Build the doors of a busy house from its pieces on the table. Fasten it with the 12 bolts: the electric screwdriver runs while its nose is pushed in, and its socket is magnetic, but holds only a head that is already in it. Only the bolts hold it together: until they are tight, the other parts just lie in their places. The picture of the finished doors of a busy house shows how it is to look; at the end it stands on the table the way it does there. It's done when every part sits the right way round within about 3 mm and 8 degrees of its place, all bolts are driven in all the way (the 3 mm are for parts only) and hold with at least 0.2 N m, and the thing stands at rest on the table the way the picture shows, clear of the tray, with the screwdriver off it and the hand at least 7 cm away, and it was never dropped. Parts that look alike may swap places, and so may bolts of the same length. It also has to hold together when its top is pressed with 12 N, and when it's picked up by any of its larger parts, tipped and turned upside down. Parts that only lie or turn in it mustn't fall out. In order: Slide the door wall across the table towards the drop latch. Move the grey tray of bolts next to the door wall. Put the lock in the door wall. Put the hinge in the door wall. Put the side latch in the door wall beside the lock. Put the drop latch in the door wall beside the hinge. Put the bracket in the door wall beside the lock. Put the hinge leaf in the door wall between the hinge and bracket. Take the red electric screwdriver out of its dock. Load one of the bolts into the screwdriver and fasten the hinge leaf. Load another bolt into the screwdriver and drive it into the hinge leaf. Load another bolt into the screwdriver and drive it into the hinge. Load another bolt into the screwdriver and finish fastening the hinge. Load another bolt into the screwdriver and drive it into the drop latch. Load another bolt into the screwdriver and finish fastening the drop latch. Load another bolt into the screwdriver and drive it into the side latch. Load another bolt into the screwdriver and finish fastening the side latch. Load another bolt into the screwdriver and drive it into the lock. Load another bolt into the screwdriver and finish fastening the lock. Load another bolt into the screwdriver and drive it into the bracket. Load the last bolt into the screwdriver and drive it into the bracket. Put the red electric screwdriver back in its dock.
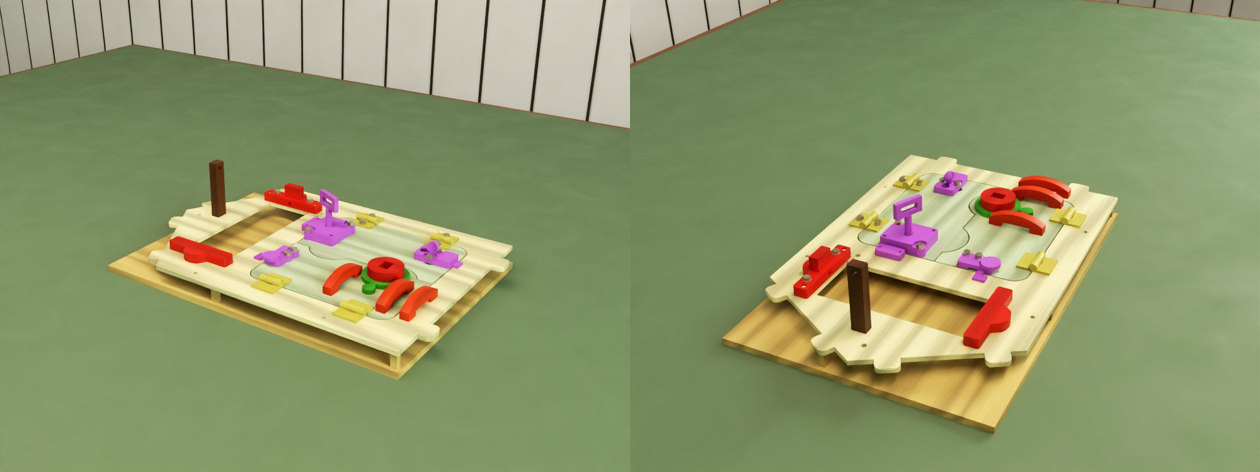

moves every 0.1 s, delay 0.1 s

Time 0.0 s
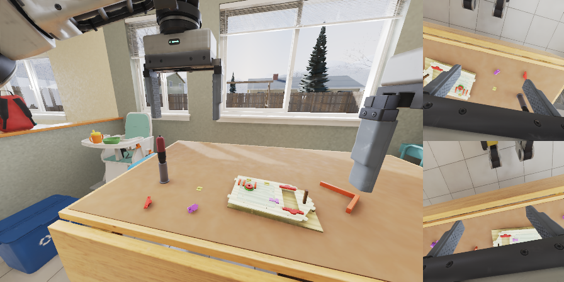C516 R555524280500600500403500523110e609502246 L487509317500600500403500523110e429488289 E513516

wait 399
E497501
E480507
E450517
E416529
E388539
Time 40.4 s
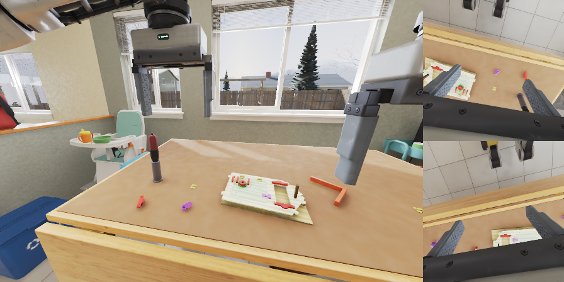C518 R551523284500600500401500516110e607502255 L480509316500600500401500516110e425488284 E509518

E373544
E375544
E393537
E426526
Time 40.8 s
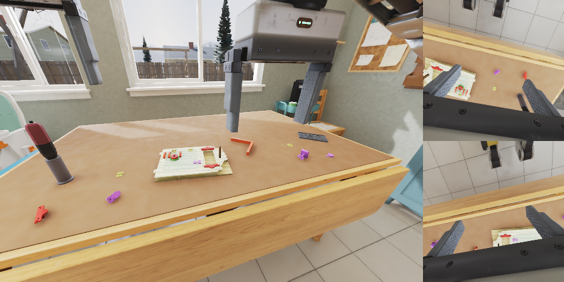C528 R516519302500600500406500466110e580498304 L439504296500600500406500466110e406483241 E480528

hold
hold
hold
hold
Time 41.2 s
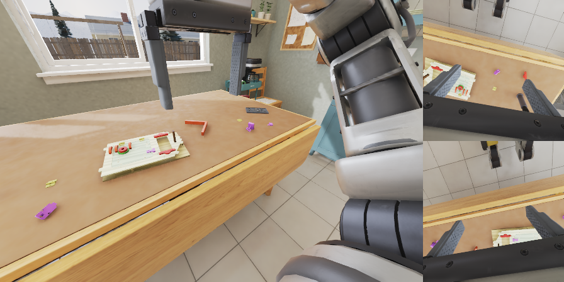C533 R497517304500600500418500443110e558496322 L424502279500600500418500443110e405481217 E465533

hold
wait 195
R500497500 L500497500
R500490500e500490500 L500490500e500490500
R500483500e500482500 L500483500e499481499
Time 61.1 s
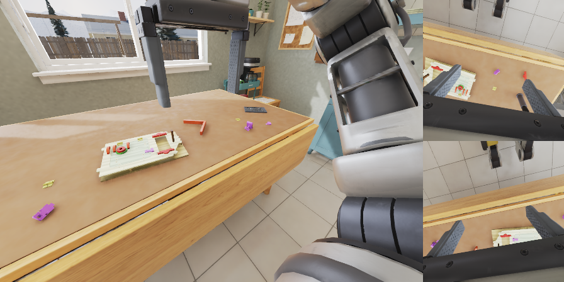C533 R497516304500600500418500443110e557496322 L424502278500600500418500443110e406481217 E465533

R500477500e501476501 L500477500e499476499
R500474500e500473500 L500473500e499473500
R500470500e500468500 L500470500e499469500
R500468500e500466502 L500468500e497465499
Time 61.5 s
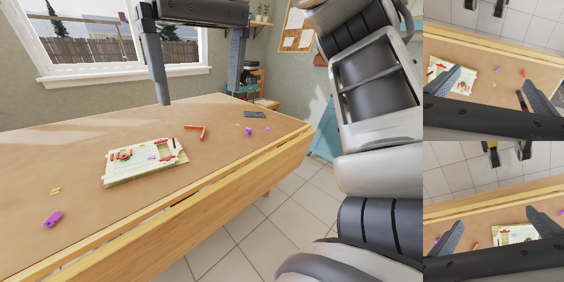C533 R497515304500600500418500443110e557496322 L424501278500600500418500443110e406482217 E465533

R500468500e500465504 L500468500e495464499
R500470500e501466506 L500470500e492464500
R500474500e501469508 L500474501e489466501
R500480500e501474509 L500479501e487471501
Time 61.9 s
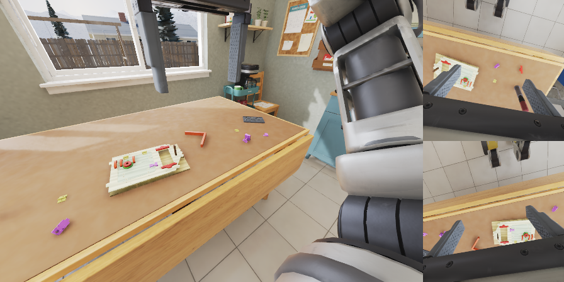C533 R497512304500600500418500443110e557493320 L423497278501600501418501443110e409480217 E465533

R500487500e500480510 L500486501e486478501
R500494500e501488509 L500493500e487485501
hold
hold
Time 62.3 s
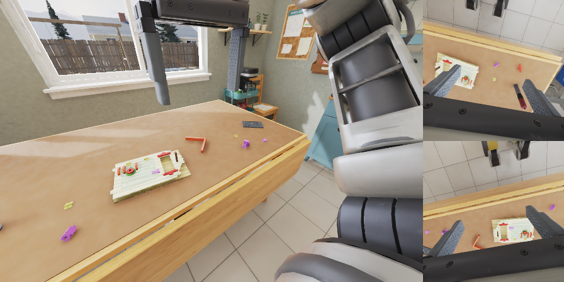C533 R497517304500600500418500443110e558495322 L424502278500600500418500443110e406481217 E465533

hold
hold
hold
hold
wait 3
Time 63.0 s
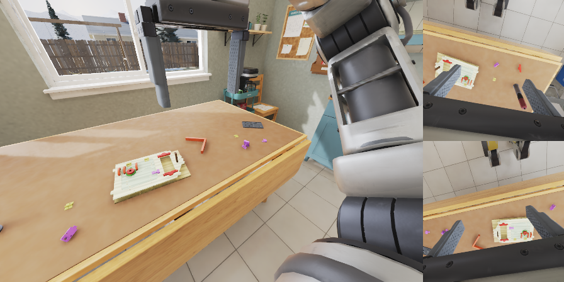C533 R497516304500600500418500443110e557495322 L423502278500600500418500443110e406481217 E465533

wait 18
R498504503500502500496
R493514509500508500500e505497498
R488525516500513500496e506497498
R485532520500517500500
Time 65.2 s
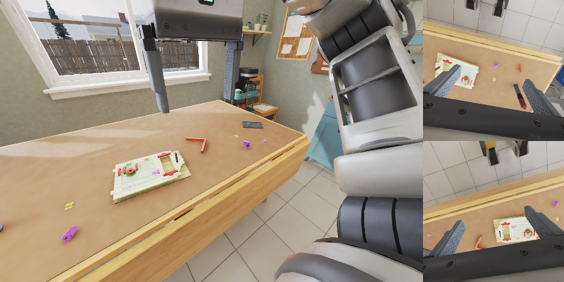C533 R495521307500600500414500450102e558495322 L424502278500600500418500443110e406481217 E465533

R483536522500520500495
R483538523500521500500e494510507
R483538523500521500495
R482537524501522501500
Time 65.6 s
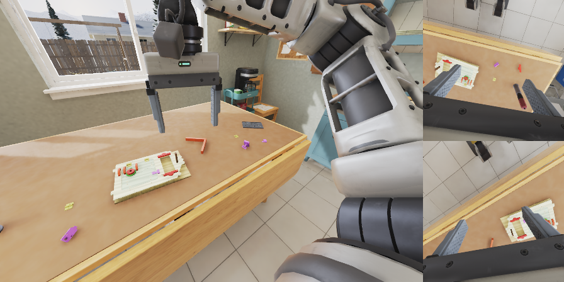C533 R487537316501600500403501477092e557498324 L423502278500600500418500443110e406481217 E465533

R482537524501523501495
R482537524500523500500
R482538523500522500495e486509507
R482538523500522501500
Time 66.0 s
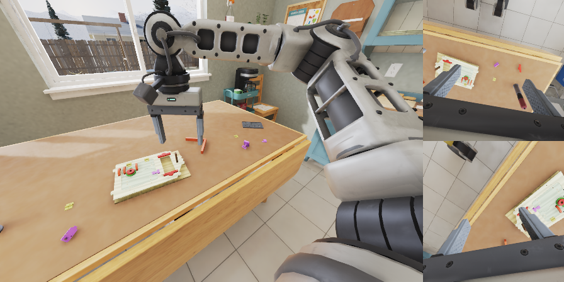C533 R479553326501600500401501512082e552504328 L424502278500600500418500443110e406481217 E465533

R482537524501523501495
R481537525501523500500
R481536524500523500495
R481536524500523501500
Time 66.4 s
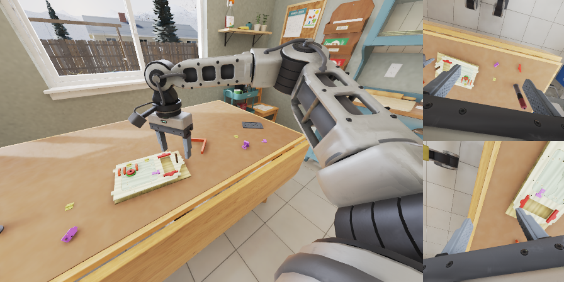C533 R471570337501600500410501545072e544509331 L423503278500600500418500443110e405481217 E465533

R482536524501522501495
R481535523501522500500e475515501
R481535523500521500495
R480535524500520501500 L500500500
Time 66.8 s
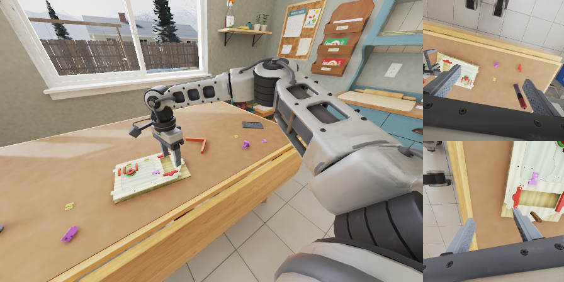C533 R463586347501600500430501572062e534516332 L423502278500600500418500443110e406481217 E465533

R482534523501519501497
R486530519501516500500
R490522514500511500500
R495510507500506501500
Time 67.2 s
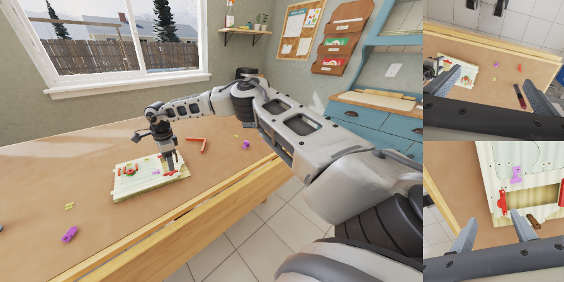C533 R457600356501600500451501587059e522525332 L424502278500600500418500443110e406481217 E465533

R498502502
hold
hold
hold
hold
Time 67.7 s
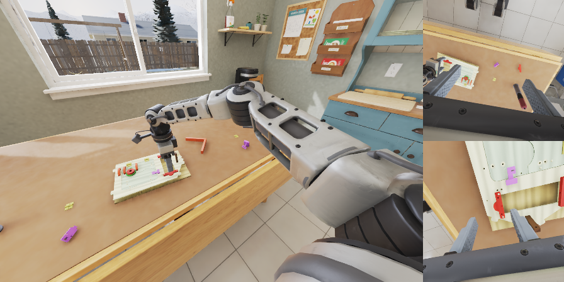C533 R456601357500600500454500589059e520528331 L424502278500600500418500443110e406481217 E465533

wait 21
R500502500500500500503
R501510500
R501518501500500500497
R501522501
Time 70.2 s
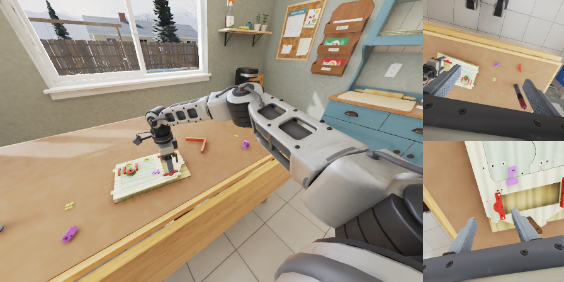C533 R456604357500600500454500589060e520529331 L424502278500600500418500443110e406481217 E465533

R501521500
R501519500
R500517501
R500516500
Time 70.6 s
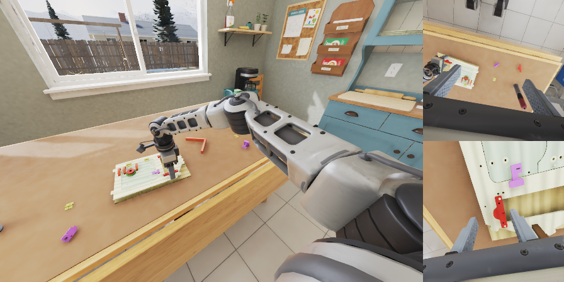C533 R456613357500600500454500589057e519534331 L424502278500600500418500443110e406481217 E465533

R501513500
R501507500
R500502500
R500500500500499500460
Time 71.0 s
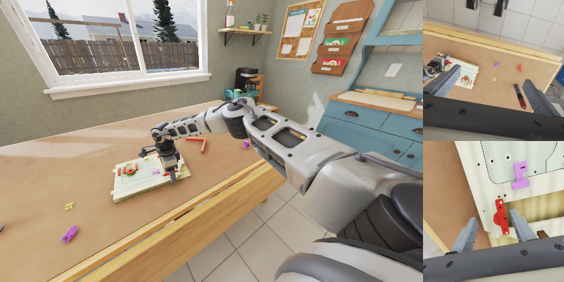C533 R456617357500600500454500589057e519537331 L424502278500600500418500443110e406481217 E465533

R500500500500499500460
R500500500500500500460
R500500500500500500490
R500500500500500500490
R500500500500500500490
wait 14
R499500494
R498500486
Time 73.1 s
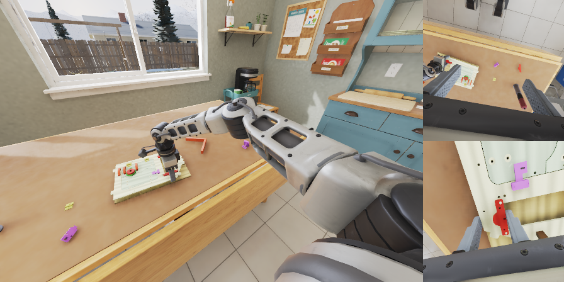C533 R456617357500600500454500589042e519537331 L424502278500600500418500443110e406481217 E465533

R497501479e500492500
R496501477
R496501476
R496501476
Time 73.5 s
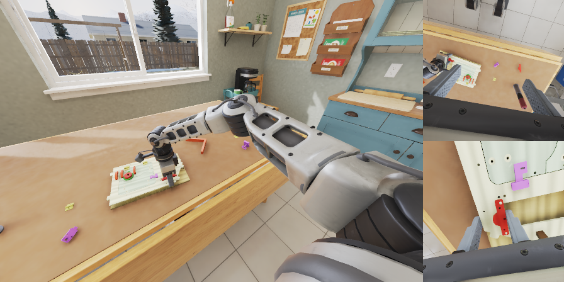C533 R455618351500600501455500589042e519535331 L424503278500600500418500443110e405481217 E465533

R496501476
R495500475
R496500476
R496501478
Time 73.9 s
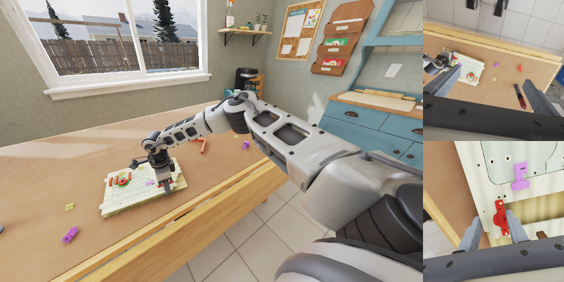C533 R454618340500600500455500589042e519532331 L424503278500600500418500443110e405481217 E465533

R497501484
hold
R499500497
hold
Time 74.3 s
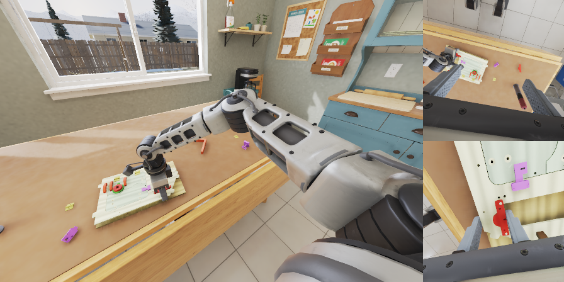C533 R453618336500600500455500589042e518532331 L424503278500600500418500443110e405481217 E465533

hold
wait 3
R499500499500499500514
hold
R500500500
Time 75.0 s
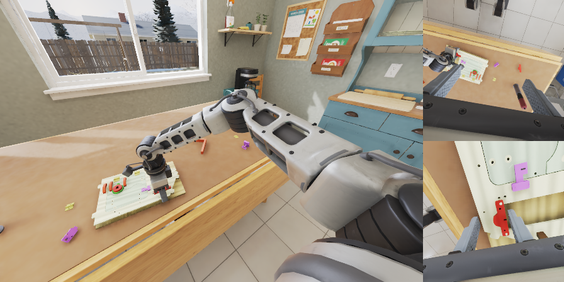C533 R453618335500600500454500589056e518532331 L424503278500600500418500443110e405481217 E465533

hold
hold
hold
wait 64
R500490500
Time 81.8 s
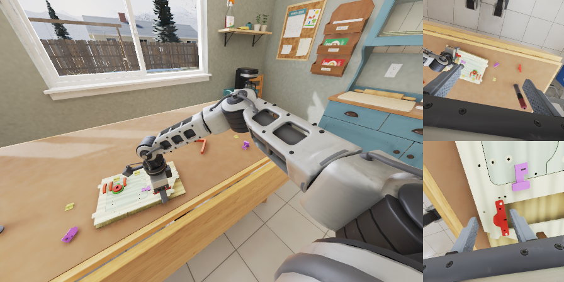C533 R453618335500600500454500589056e518532331 L424503278500600500418500443110e405481217 E465533

R500478500
R501467500
R502462501500501500500
R507459502500502500500
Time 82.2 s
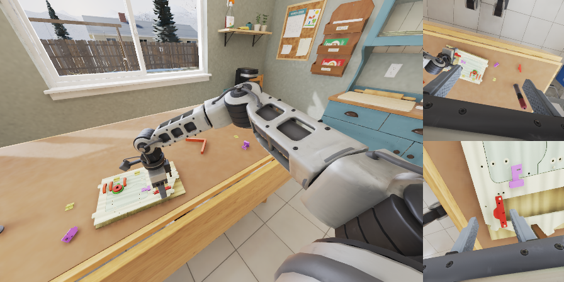C533 R453610335500600500454500589056e520527331 L424503278500600500418500443110e405481217 E465533

R514458503500502500500
R523459504500503500500e526475500
R529460505499505499500
R532460506499505499500
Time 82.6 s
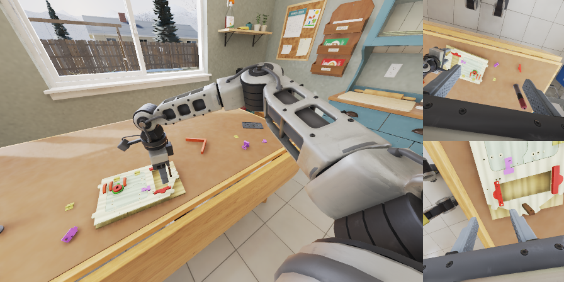C533 R459591337499600501457499590056e529517331 L423503278500600500418500443110e405481217 E465533

R534460507500505500500
R533461506500505500500
R532461506500505499500
R531462505500505499500
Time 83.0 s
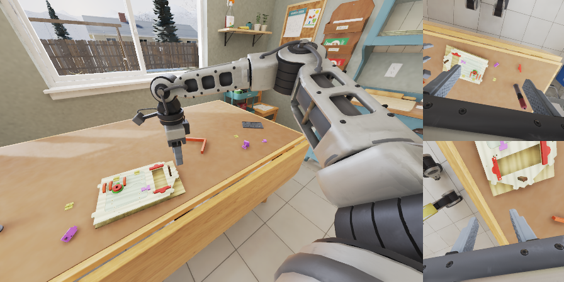C533 R475571340499600500465499594056e548507330 L424502278500600500418500443110e406481217 E465533

R530463504499505499500e528487491
R526468504499504500500
R520475503500503500500
R512486502
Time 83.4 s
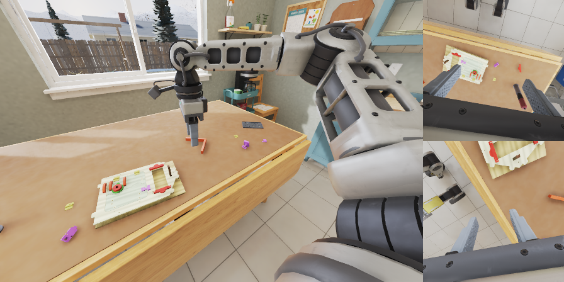C533 R486558341499600500471500596056e557504327 L424502278500600500418500443110e406481217 E465533

R505495501
hold
R500500500
hold
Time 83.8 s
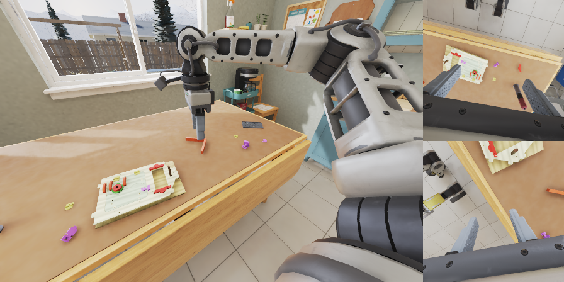C533 R490554342500600500472500596056e560503326 L424502278500600500418500443110e406481217 E465533

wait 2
B500500501
R497500500 L499500499 B500500506
R494500499500499500500 L497500496500499500500 B500500512
R490500498500498500500 L495500493500498500500 B500500519
R488500498500497500500 L494500492500497500500 B500500525
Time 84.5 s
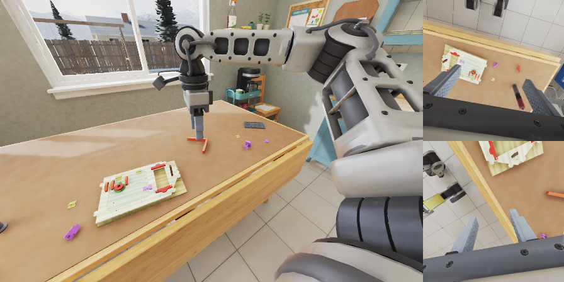C533 R488554342500600500471500596056e559503326 L423502278500600500418500442110e405481216 E465533

R488500498500497500500 L494500492500497500500 B500500532
R488500498500497500500 L494500492500497500500e498499490 B500500538
R488500498500497500500 L495500491500497500500 B500500543
R489500498500498500500 L495500491500497500500 B500500548
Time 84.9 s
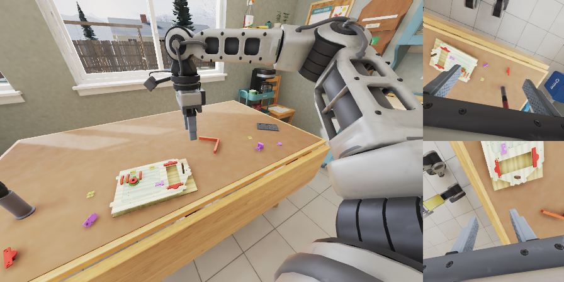C533 R483554341500600500467500594056e554502327 L421502274500600500421500439110e404481213 E465533

R489500497500498500500 L495500493500497500500 B500500554
R489500497500497500500 L495500493e499499491 B500500559
R490500497 L496500492500498500500 B500500564
R491500498500498500500 L497499493500498500500 B500500568
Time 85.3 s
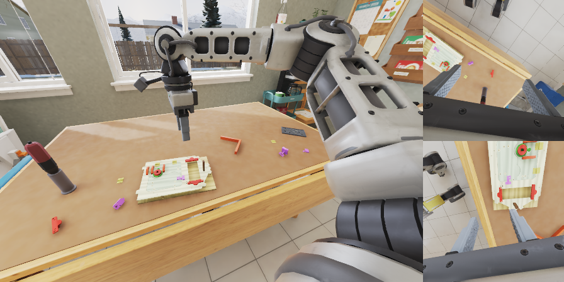C533 R478554340500600500463500593056e549502327 L418502271500600500423500436110e403481209 E465533

R491500498500498500500 L497500494500498500500 B500500571
R492500498500498500500 L497500494500498500500 B500500574
R494500498 L497500495500498500500e500498494 B500500577
R494500498501499500500 L497499495 B500500580
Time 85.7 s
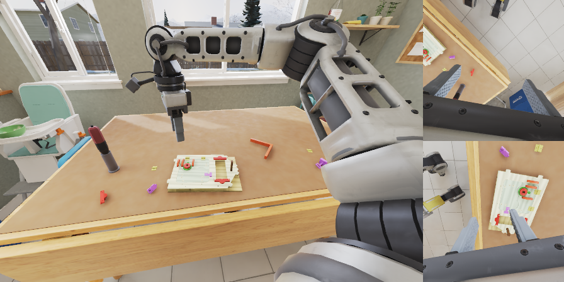C533 R475554339500600500461501592056e546502327 L417502268500600500425500433110e402482206 E465533

R495500499501498501500 L498499496500499500500 B500500582
R495500499 L498500496 B500500583
R497500499 L499500497500499500500 B500500584
R498500499 B500500585
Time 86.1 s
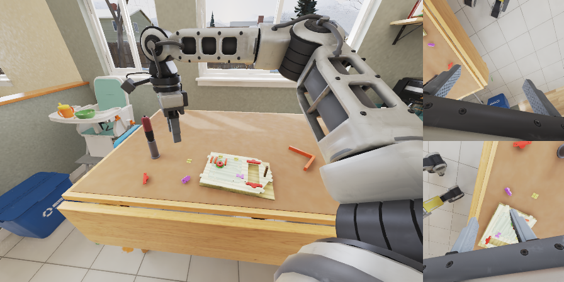C533 R472554338500600500459500591056e544502327 L416502266500600500426501432110e401482204 E465533

R498500499 L500500499 B500500585
B500500584
R501500500 L500500500 B500500582
R503499501 L500500501 B500500581
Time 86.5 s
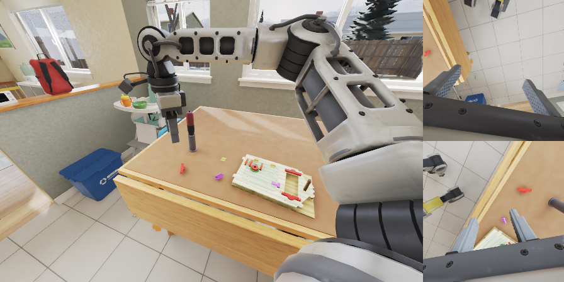C533 R471554338500600500459500591056e543502327 L416503266501600501427501432110e401482203 E465533

R503499501 L501500502 B500500579
R503500501 L502500503 B500500577
R504500501500501500500 L502500503500501500500 B500500574
R505500501 L502500504500502500500 B500500570
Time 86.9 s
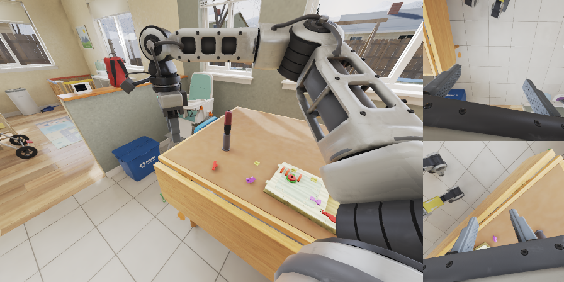C533 R473554338500600500459500591056e544502327 L416503266500600501427501432110e402482204 E465533

R506500501500502500500 L502500504 B500500566
R507500502 L503500505499501500500 B500500562
R508500502500502500500 L504500506500502500500 B500500557
R509500502500502500500 L504500506500502500500 B500500552
